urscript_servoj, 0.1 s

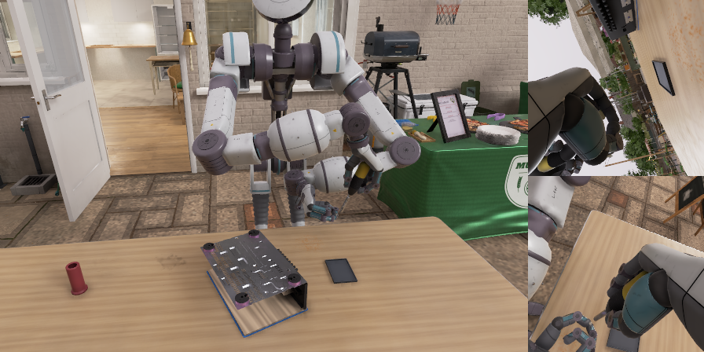R joints 69 13 -69 103 71 -89 4, 482 174 265, -20 -30 -93, 14 93 -33, 23, tips 20 34 152, 34 76 154, 8 80 153. L joints 49 34 -105 118 -51 -115 26, 459 134 130, 57 81 -15, -82 55 -15, 0, tips 24 -51 133, 28 -66 136, 9 -55 85. Torso joints 559. Base. Camera 1485 -258 782, -90 11 -42, 13 99 -1
servoj([1.2049, 0.2286, -1.2090, 1.8013, 1.2305, -1.5609, 0.0775]) # right
rq_move(205) # right
set_thumb([0.020, 0.034, 0.152]) # right
set_index([0.034, 0.076, 0.154]) # right
set_middle([0.008, 0.080, 0.153]) # right
servoj([0.8520, 0.5884, -1.8266, 2.0665, -0.8984, -2.0024, 0.4489]) # left
rq_move(255) # left
set_thumb([0.024, -0.051, 0.133]) # left
set_index([0.028, -0.066, 0.136]) # left
set_middle([0.009, -0.055, 0.085]) # left
set_torso([0.559])
set_base([0.000, 0.000, 0.0000])

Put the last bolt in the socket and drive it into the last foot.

servoj([1.2053, 0.2289, -1.2082, 1.8030, 1.2304, -1.5608, 0.0789]) # right
rq_move(237) # right
set_thumb([0.023, 0.066, 0.141]) # right
set_index([0.031, 0.064, 0.150]) # right
set_middle([0.008, 0.063, 0.146]) # right
set_thumb([0.025, -0.054, 0.132]) # left
set_index([0.029, -0.062, 0.133]) # left
set_base([0.000, 0.000, 0.0002])
